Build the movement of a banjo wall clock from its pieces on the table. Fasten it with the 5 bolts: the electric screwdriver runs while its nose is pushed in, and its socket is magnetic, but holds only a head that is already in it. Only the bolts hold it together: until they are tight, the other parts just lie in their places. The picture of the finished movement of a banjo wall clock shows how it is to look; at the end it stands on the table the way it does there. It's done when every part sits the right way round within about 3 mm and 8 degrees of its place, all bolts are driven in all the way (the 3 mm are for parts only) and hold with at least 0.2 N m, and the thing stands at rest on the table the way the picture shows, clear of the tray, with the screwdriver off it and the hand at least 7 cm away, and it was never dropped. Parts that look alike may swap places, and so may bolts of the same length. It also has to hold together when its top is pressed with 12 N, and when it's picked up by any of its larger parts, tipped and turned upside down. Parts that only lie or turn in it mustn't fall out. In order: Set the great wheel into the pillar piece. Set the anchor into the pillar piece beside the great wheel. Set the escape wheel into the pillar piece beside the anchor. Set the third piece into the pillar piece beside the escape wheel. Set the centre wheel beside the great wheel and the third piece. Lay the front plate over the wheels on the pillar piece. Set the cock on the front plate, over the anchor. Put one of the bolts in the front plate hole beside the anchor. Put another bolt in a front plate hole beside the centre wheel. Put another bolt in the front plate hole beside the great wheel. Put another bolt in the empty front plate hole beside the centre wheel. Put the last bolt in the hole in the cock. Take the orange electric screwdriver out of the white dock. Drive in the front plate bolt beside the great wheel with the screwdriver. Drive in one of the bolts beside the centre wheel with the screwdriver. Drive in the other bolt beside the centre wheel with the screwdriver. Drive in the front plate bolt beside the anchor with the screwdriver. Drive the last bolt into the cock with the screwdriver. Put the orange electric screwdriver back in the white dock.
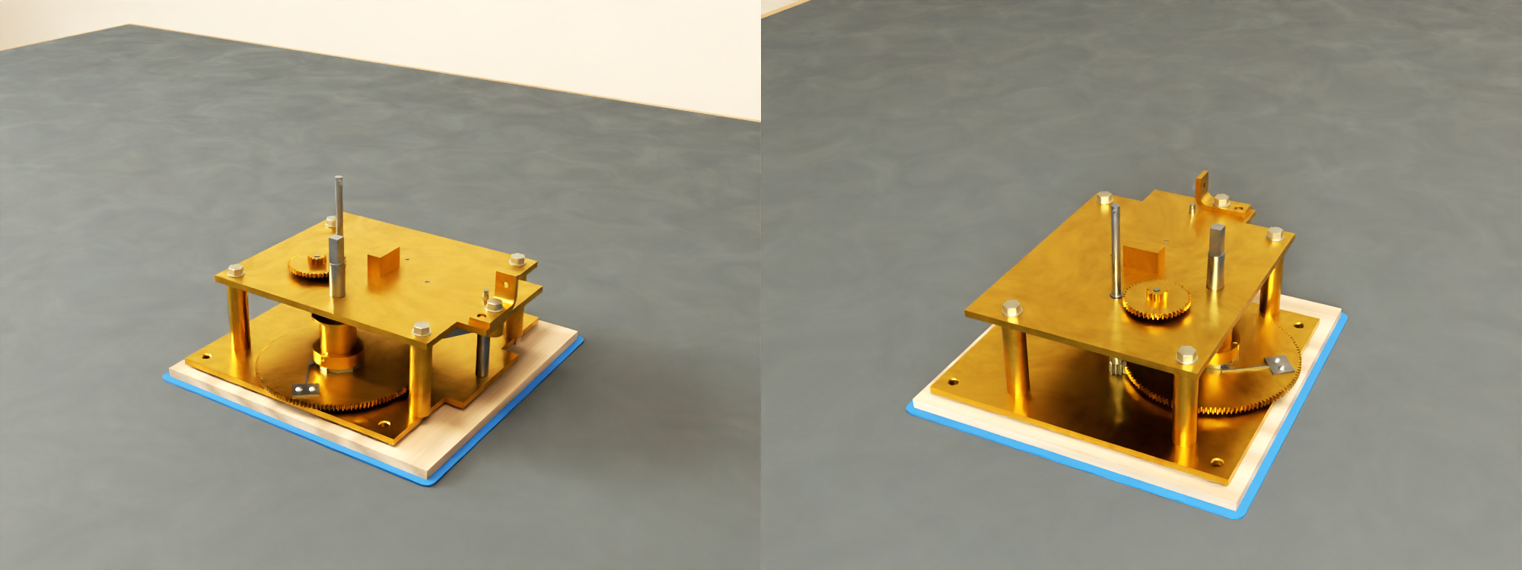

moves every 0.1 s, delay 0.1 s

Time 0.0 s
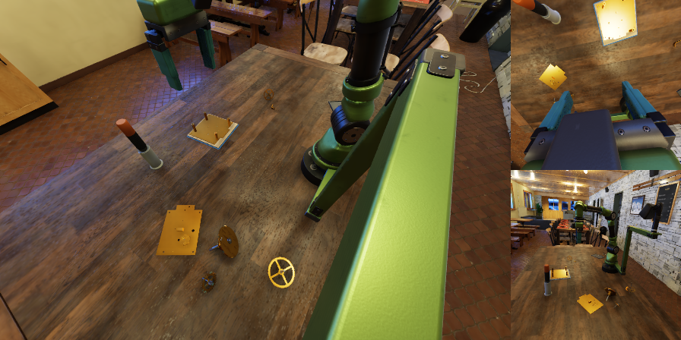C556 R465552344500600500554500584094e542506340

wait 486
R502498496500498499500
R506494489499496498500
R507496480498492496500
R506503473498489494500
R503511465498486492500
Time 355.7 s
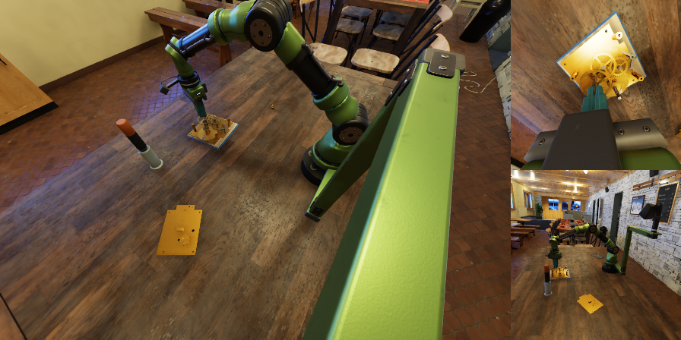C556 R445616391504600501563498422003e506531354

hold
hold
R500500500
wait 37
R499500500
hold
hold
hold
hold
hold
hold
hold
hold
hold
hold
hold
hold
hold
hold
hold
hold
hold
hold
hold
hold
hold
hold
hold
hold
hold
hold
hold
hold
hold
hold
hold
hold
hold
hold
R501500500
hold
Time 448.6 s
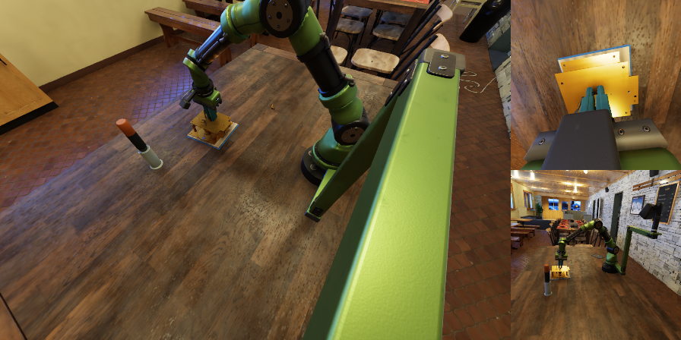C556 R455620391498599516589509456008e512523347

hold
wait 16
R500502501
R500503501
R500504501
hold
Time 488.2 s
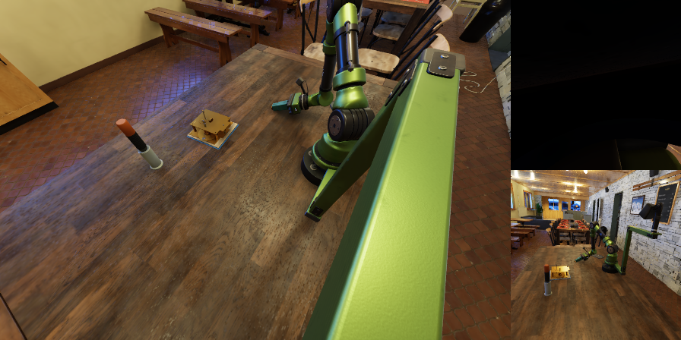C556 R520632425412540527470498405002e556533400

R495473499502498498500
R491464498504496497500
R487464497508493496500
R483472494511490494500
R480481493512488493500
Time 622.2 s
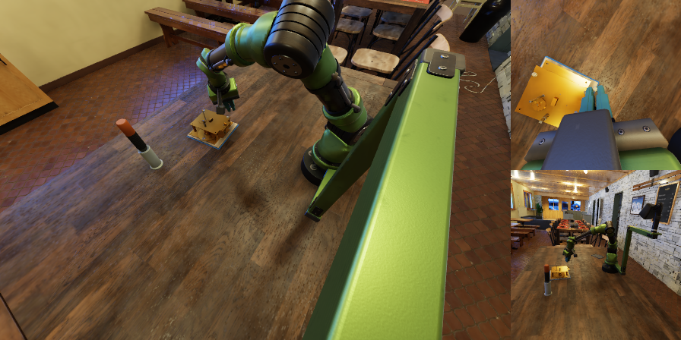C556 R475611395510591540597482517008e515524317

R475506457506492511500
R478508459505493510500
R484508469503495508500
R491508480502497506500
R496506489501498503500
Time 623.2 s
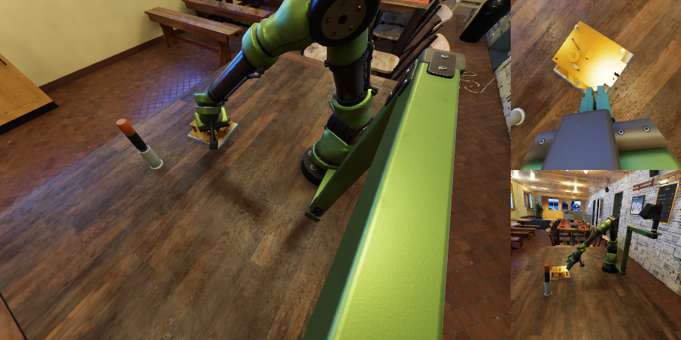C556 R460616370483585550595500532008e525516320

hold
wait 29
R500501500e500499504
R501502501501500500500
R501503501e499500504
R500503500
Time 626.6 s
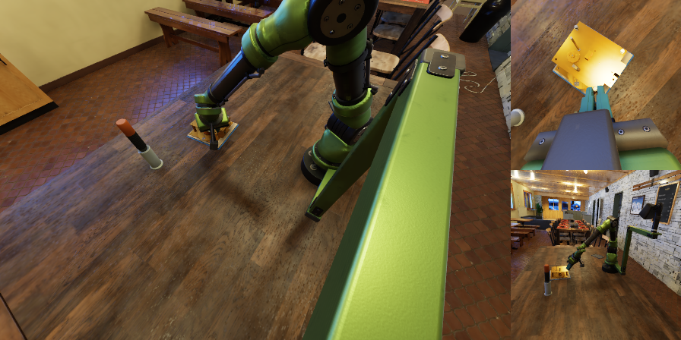C556 R461616370483584551595499532008e525516321

R500503500
R500503500e499500503
R500502500501500500500
R500502501e499500504
hold
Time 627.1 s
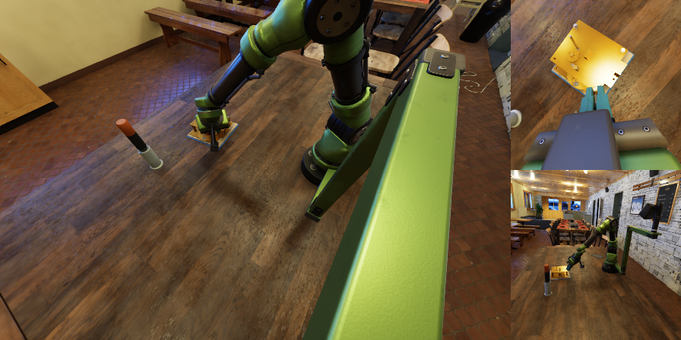C556 R461618370483584552595499532008e524516322

hold
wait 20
R499501500
R499502500
R500503500
R500503500
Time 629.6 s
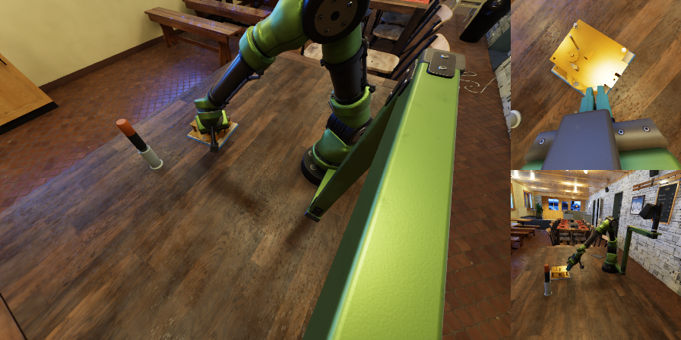C556 R460618370483584552595499532008e523516323

hold
hold
R500501500
hold
R500502500
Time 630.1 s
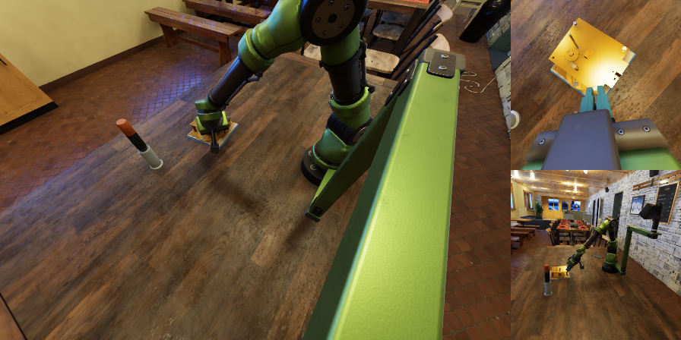C556 R460619370483584552595499532008e523517323

hold
hold
R500501500
hold
R500501500
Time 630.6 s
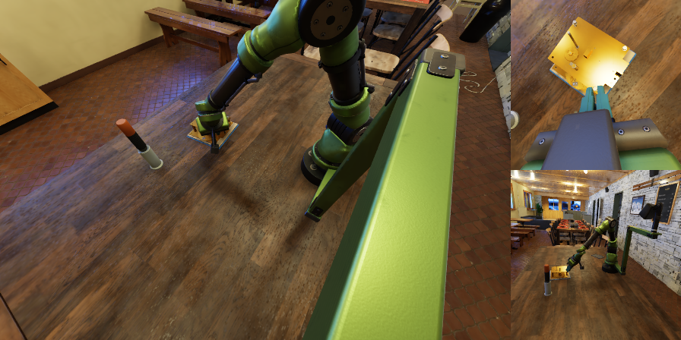C556 R460620370483584552595499532008e522517323

hold
R500501500
hold
R500501500
R500502500
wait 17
Re498504491
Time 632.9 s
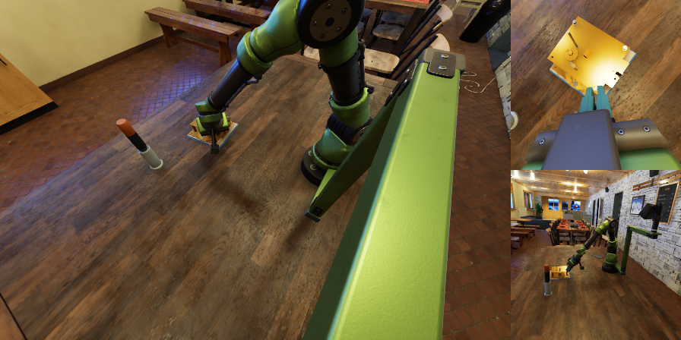C556 R460620370483584552595499532008e522517322

hold
hold
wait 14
R500502501
R500500501
R500499501
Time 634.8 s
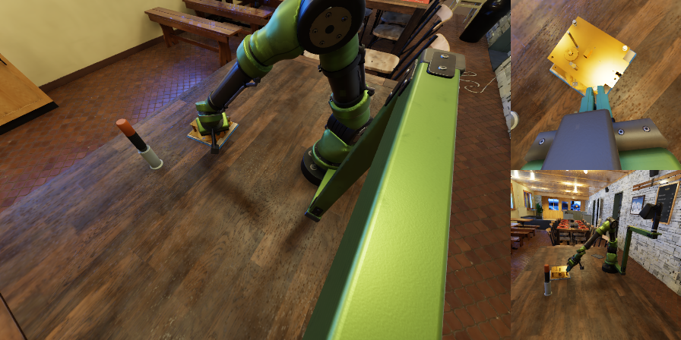C556 R460620370483584552595499532008e522518320

R500497501
R500497501
R500497500
R500498500
hold
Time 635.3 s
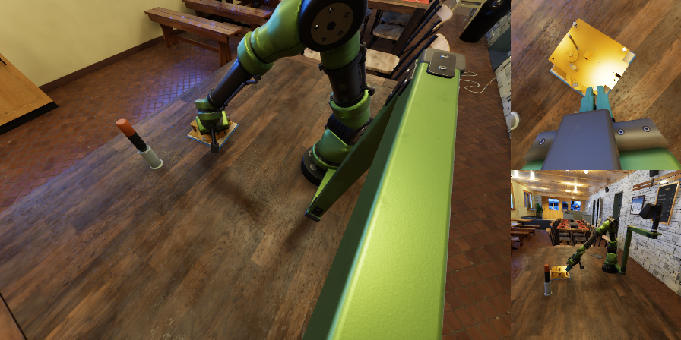C556 R460619371483584552595499532008e523518321

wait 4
R500501500
R501502500
R501503500
hold
R500501499
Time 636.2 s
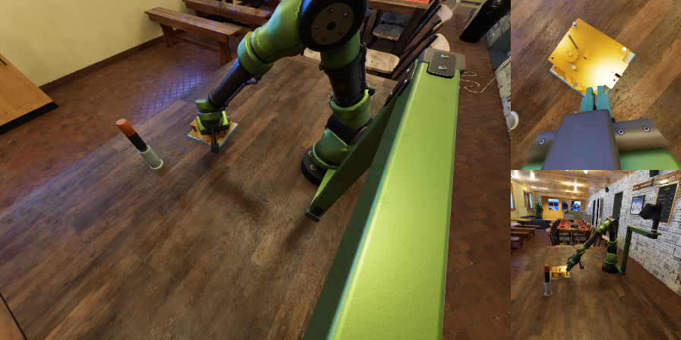C556 R460620371483584552595499532008e522518320

R500502499
hold
hold
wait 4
R500501500
hold
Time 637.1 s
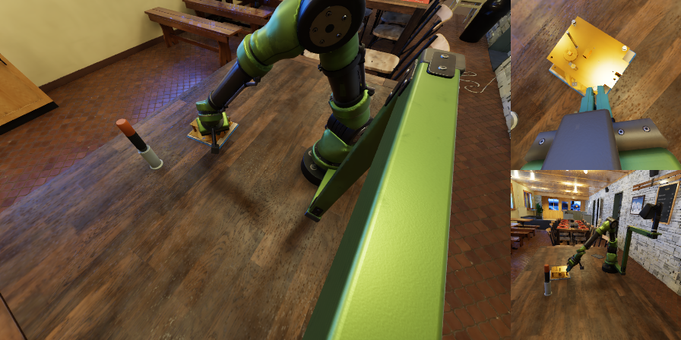C556 R460620371483584552595499532008e522518320

R500501500
R500501500
R500501500
R500501500
R500501500
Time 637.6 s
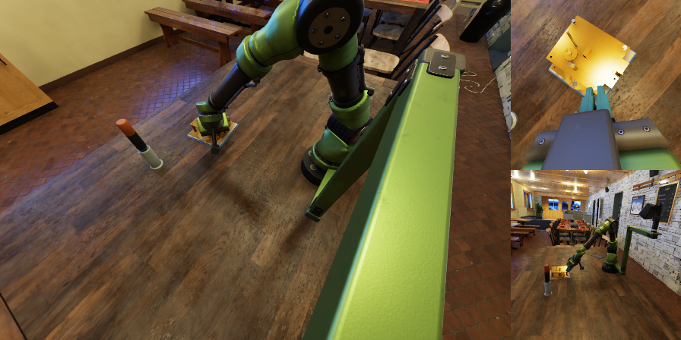C556 R460621371483584552595499532008e522518320

R500501500
R500501500
R500501500
R500501500
R500501500
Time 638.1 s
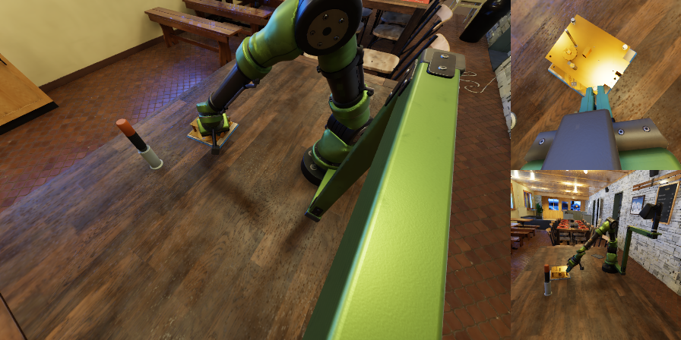C556 R460621371483584552595499532008e521519320

R500501500
R500501500
hold
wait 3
Re500502496
hold
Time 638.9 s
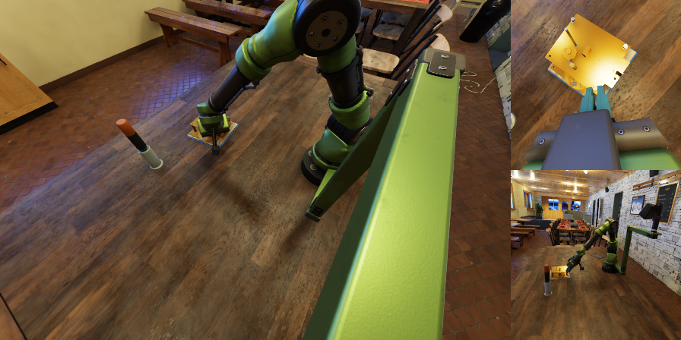C556 R460622371483584552595499532008e521519320

hold
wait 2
R500501500500500500514
R500501500500500500506
hold
hold
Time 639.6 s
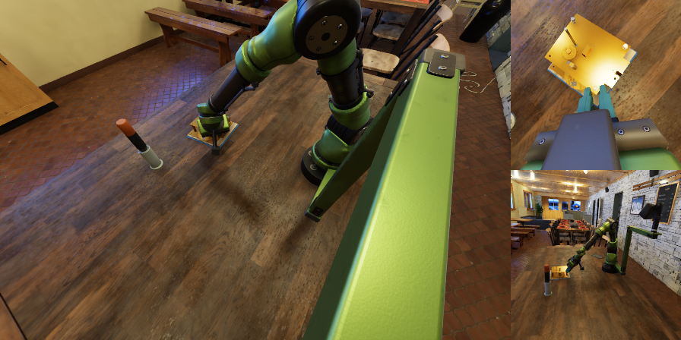C556 R460622371483584552595499532015e521519318

hold
hold
R500499500
R501495498
R502490495500500500505e509492506
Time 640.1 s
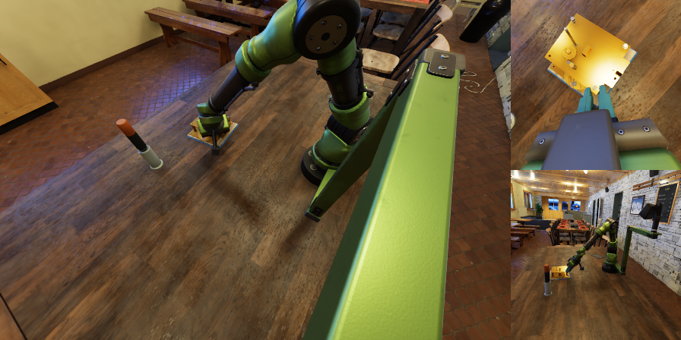C556 R461622371483584552595499532014e521519318

R503485492
R503481492500500500522e516487511
R502477493500500500500
R501474497500501500519e518487516
R500478498500500500500
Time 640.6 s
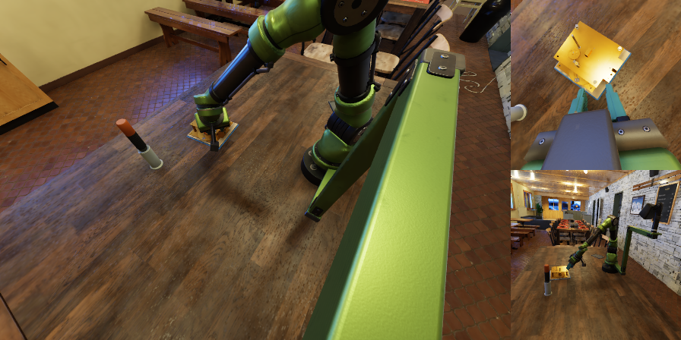C556 R462612367483584552595499532043e528514323

R500484499
R500492499
hold
hold
hold
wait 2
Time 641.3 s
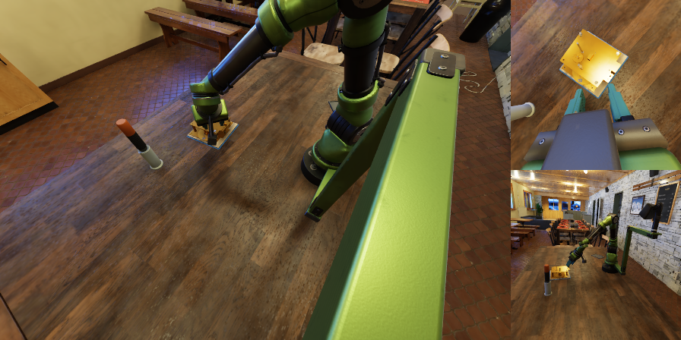C556 R462606367483584552595499532045e533511326

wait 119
R503496504500500498500e501498508
R506490511501501495500
R510489521502502491500e499499512
R513492528502502487500
R518496536501502484500
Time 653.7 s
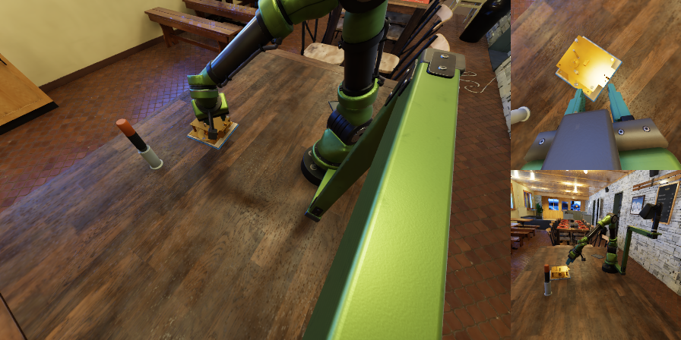C556 R464603371490584553595492531045e533510330

R521499541500502483500
R524501542499502482500
R526501541498502482500
R528502540496502483500
R530503539494502483500
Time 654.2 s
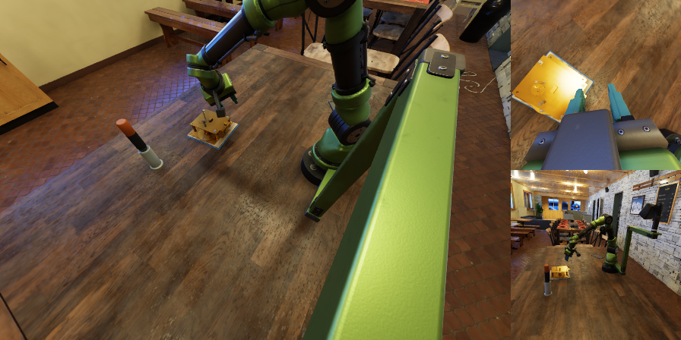C556 R476602392518583552589463528045e526513336

R531504537493502484500
R532504536492503485500
R534505534490503485500
R536507532489503486500
R538508530488503487500
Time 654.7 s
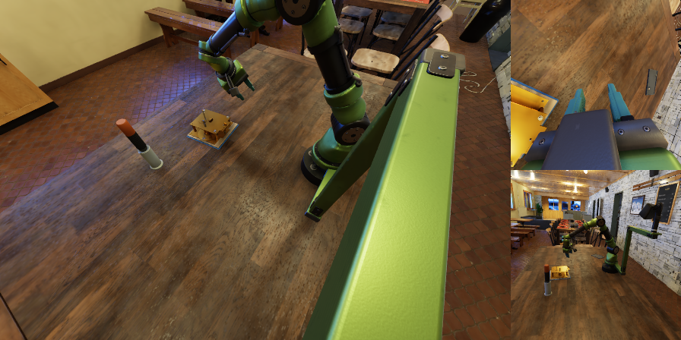C556 R493604412545580539576443531045e518519347

R539507528487503488500
R541506525486503489500
R542505523485503491500
R542506520485503492500
R542506517484503493500
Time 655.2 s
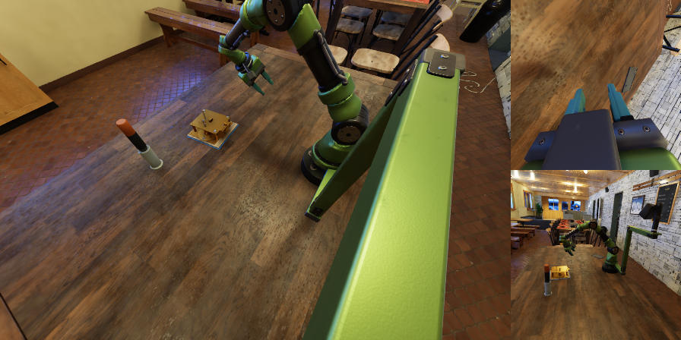C556 R514608427564576516565437542045e515525362

R542505514484504494500
R541504513484504495500
R543505512483504497500
R546506511482504498500
R547507507483505499500
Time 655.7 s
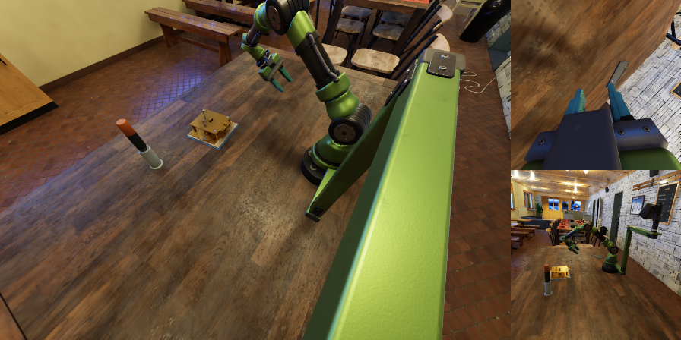C556 R537611435571569488563446556045e518532378

R545506503483505500500
R544506499483505502500
R543508497483505503500
R543510494484505504500
R542510492484505505500
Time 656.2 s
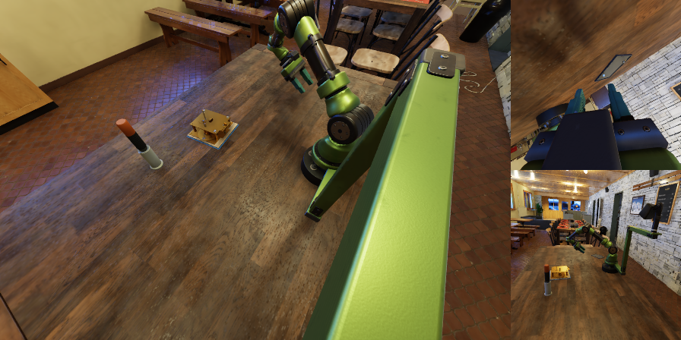C556 R559614436568563462568464564045e526539392

R543510489484506506500
R545511486485506506500
R541512484488505506500
R533512483490504505500
R523510485493503504500
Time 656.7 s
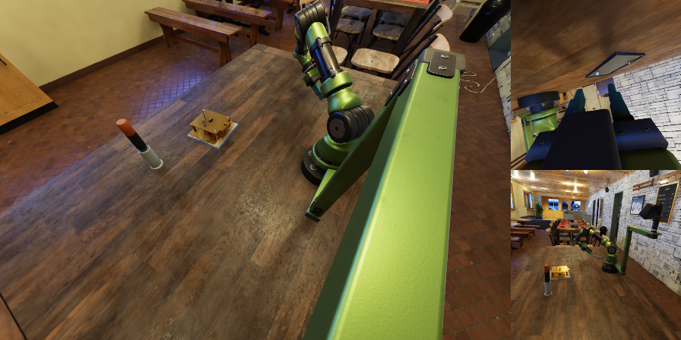C556 R585621430556554437578492562045e539545403

R515508488496502502500
R507505493
hold
R500500500
hold
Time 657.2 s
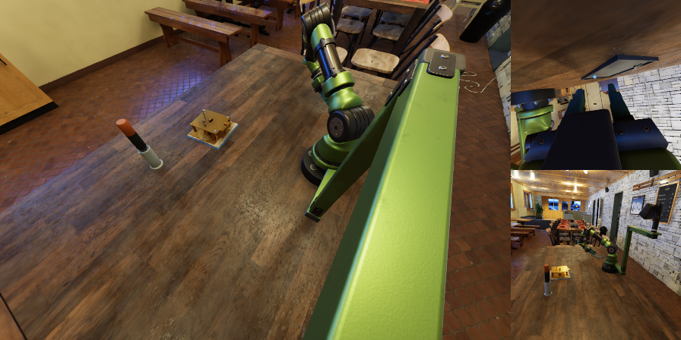C556 R592624424552551431580500560045e544547405

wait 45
R500500500500500501489
R503501496500501501500
R507503490501502500475
R512506484501504500500
R515507480501504501480
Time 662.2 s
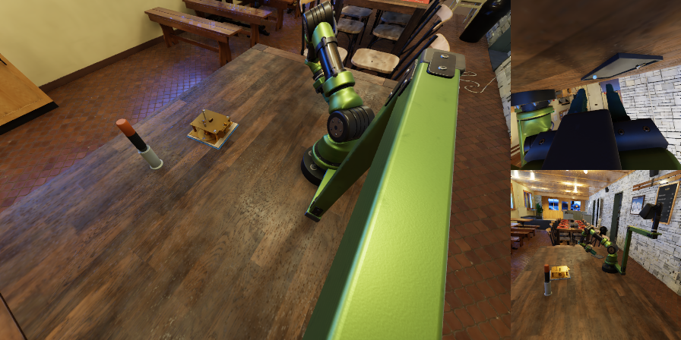C556 R594625422550552431581500558031e544546405

R514509482501503501500
R509510488
R504509493500501500500
R502505497
R501502499
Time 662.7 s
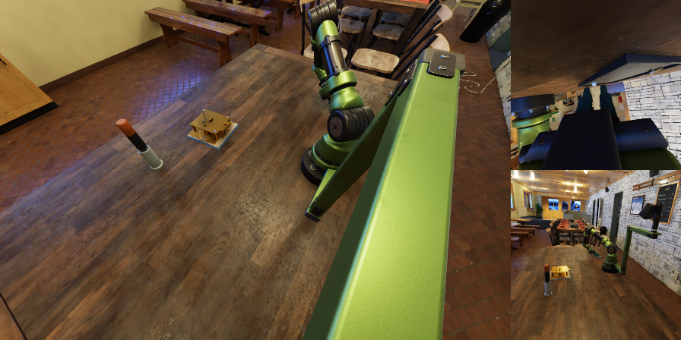C556 R599629415546553429584500555018e547545405

hold
R500500499
R500500500500500500493
hold
hold
hold
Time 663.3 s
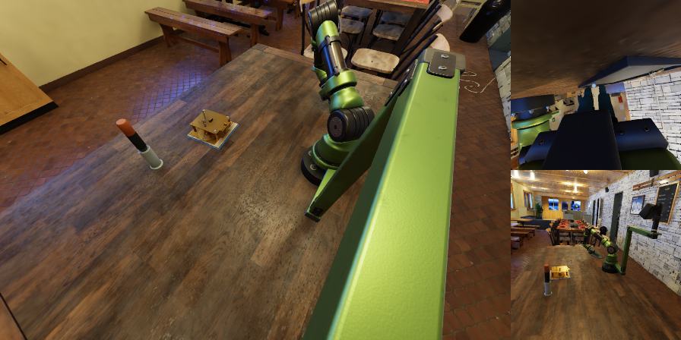C556 R599630414546553429584500555014e548545406

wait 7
R500501499
R500502499
R500503499
R501503500
R501503500
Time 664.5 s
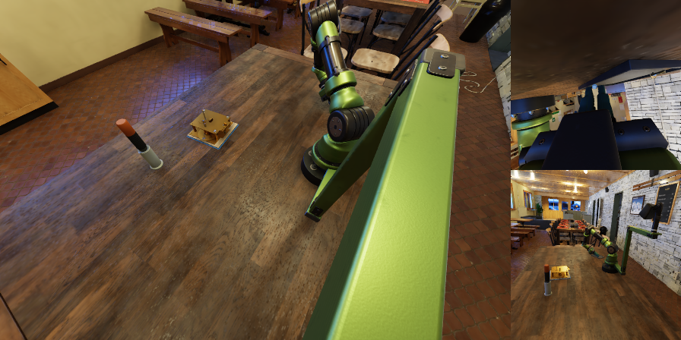C556 R599631414546553429584500555011e548545406

R501503499
R500503499
R500504499
R500500500
hold
hold
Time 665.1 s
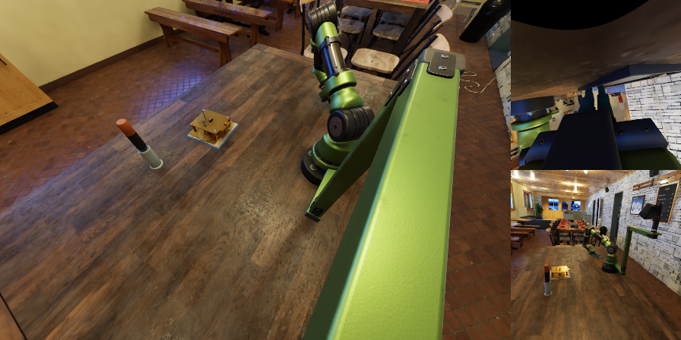C556 R600631414546553429584500555011e548546406

hold
hold
R500500500500500500489
hold
hold
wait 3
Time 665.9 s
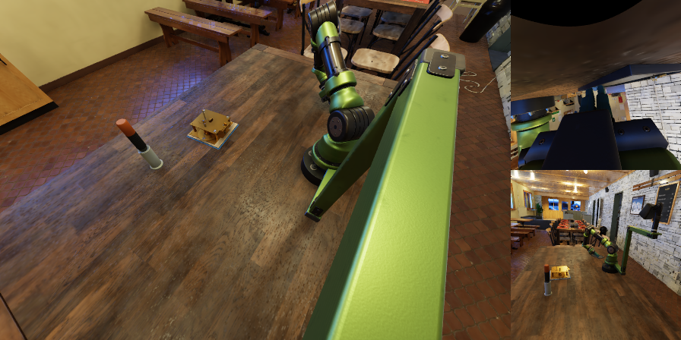C556 R600632414546553429584500555008e548546406

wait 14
R500496501
R500488501
R499477502500499501500
R495466504501498501500
R489460508501496503500
R482459514501493506500
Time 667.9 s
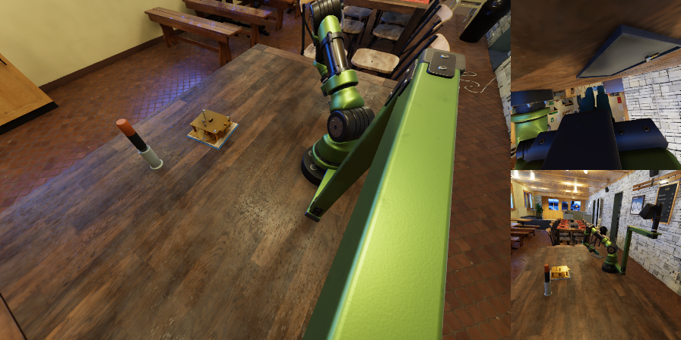C556 R599622415547554430583500556008e547540402

R476463519502490508500
R472470523502487510500
R470478525502486511500
R467483524502486511500
R465486521502485511500
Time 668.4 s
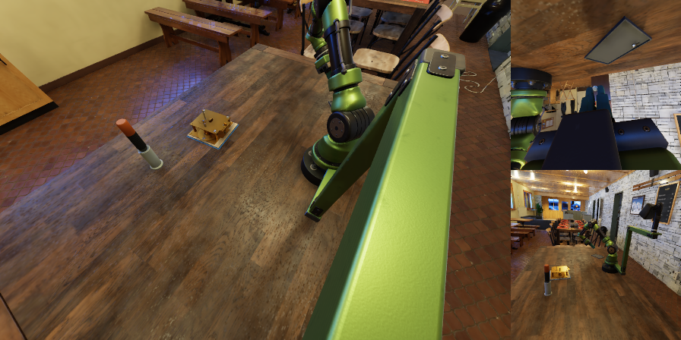C556 R586604425550564442569510571008e544528392

R464488518502485511500
R462490517501486511500
R461493518501486511500
R459495517501485511500
R458495513501485510500
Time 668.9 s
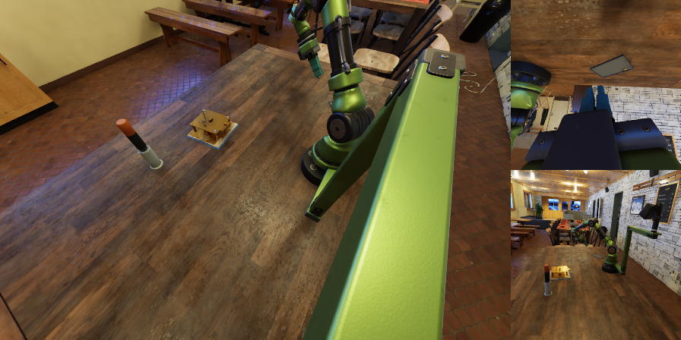C556 R566598436549576458544520587008e541525388

R457496509500485510500
R456498507500485511500
R456499506500486511500
R456499504500485510500
R456499502499485510500
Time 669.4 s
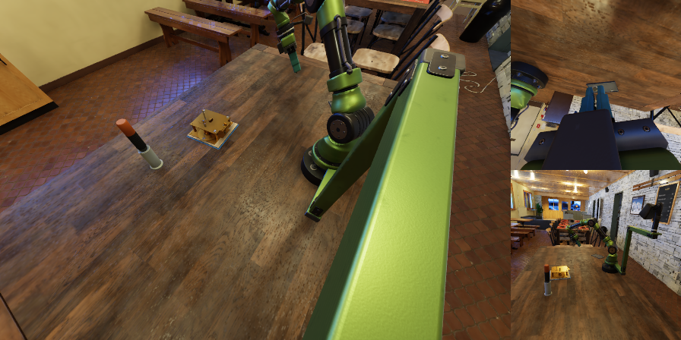C556 R543596441544585471514525596008e537525385

R455499499499485511500
R455500496498485511500
R455500494499485510500
R455501492498485510500
R454501491498485510500
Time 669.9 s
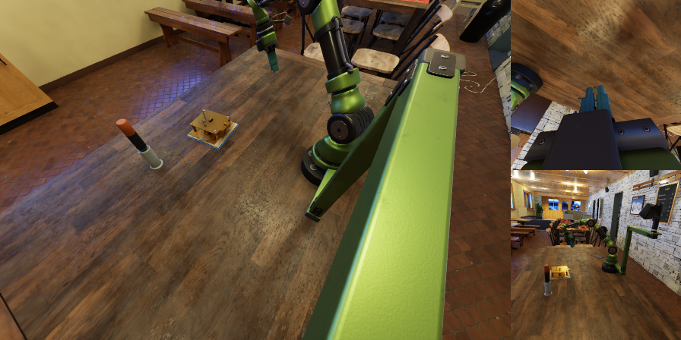C556 R518596440534592480482527594008e533525383

R453502489498485510500
R453502486498485510500
R454502484498485510500
R455503484498485510500
R455504482497484510500
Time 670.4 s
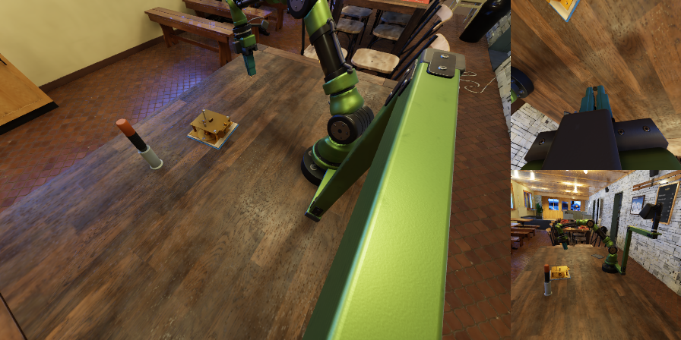C556 R493597433522596484451525584008e528527382

R456504480497484509500
R455504476497485509500
R456506473496485509500
R457508471496485510500
R459509470496485510500
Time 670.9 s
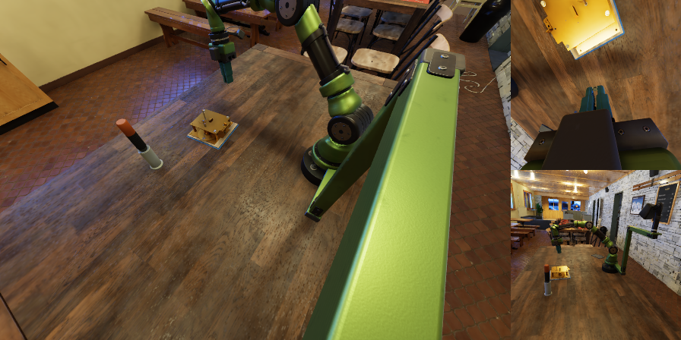C556 R469599421510598483426519564008e522531381

R461509468496485509500
R462511468496485509500
R463511467496485509500
R465512465496486509500
R467514465496487508500
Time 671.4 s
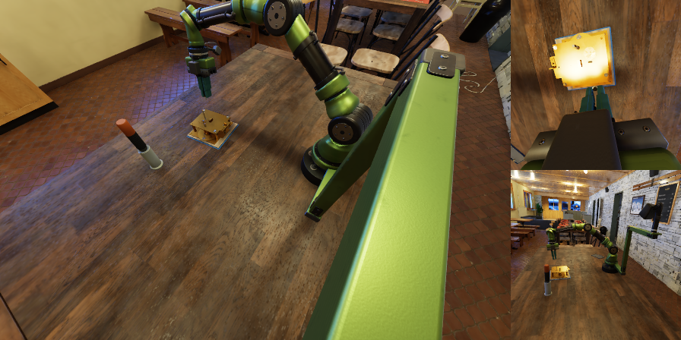C556 R450604406500597477410510542008e515536379

R472518468497489507500
R479519474497491505500
R488516483498494503500
R494511492499497502500
R498504497
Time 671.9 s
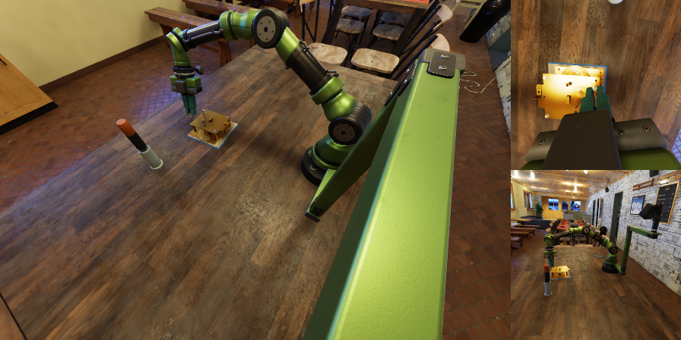C556 R435614388494595470402501521008e509541377

R500501499
hold
hold
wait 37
R500501500499500499500
R500502500498500497500
